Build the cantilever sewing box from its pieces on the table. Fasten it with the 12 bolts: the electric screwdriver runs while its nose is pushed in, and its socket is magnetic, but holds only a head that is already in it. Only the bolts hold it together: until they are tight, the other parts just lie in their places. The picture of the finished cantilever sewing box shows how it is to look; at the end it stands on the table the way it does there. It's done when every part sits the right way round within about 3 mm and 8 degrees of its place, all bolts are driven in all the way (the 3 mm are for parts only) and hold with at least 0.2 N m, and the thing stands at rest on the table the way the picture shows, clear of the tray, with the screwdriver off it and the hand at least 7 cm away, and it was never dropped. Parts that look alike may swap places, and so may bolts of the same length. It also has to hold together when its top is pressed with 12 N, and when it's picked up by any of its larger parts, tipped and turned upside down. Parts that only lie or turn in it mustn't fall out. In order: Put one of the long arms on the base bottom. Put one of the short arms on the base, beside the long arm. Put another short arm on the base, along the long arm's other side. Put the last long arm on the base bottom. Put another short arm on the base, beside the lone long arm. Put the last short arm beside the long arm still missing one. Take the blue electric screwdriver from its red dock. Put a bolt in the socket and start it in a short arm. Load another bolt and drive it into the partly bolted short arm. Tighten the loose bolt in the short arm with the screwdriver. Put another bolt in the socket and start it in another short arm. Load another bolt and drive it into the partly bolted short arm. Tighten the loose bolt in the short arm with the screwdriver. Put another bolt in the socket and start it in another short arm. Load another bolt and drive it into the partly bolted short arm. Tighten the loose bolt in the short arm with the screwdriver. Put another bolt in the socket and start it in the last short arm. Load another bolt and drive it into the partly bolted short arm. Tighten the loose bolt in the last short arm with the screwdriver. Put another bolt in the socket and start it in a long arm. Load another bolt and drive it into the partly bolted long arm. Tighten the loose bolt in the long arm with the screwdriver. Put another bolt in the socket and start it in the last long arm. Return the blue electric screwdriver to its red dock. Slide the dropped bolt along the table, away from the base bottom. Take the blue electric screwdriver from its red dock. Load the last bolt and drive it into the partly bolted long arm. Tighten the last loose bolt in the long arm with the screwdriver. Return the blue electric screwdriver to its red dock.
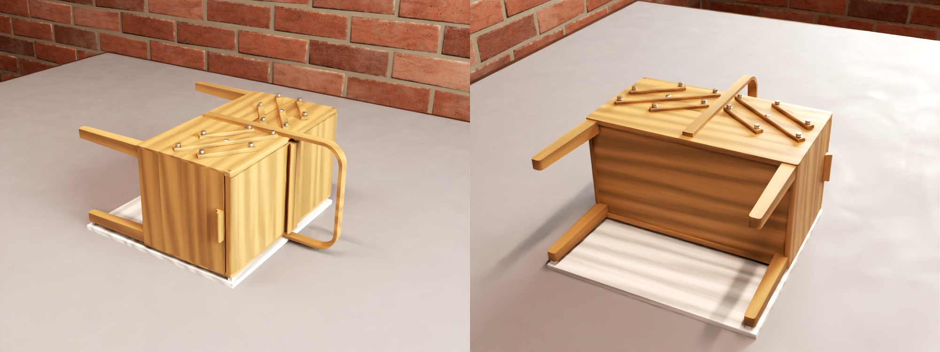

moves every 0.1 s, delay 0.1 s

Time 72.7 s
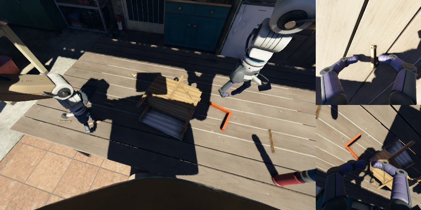C555 R573601335494600501404495473012t500485630i500514630e605511294 L415662329500600495477505597045t500531631i500470631e397553296 E500555

L500499499
Lt500498500i500502500
Lt500496499i500503499
Lt500494498i500506498
Lt500494498i500508497
L501498498t500495499i500507498
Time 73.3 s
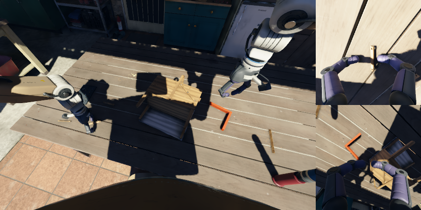C555 R573601335494600501404495473012t500485630i500514630e605511294 L415663329500600495476505597039t500527630i500472630e397554296 E500555

L501498497i500505499
Lt500497500i500503500
L500498497t500497500i500503500
L500498497t500497500i500503500
L500499496t500499500i500501501
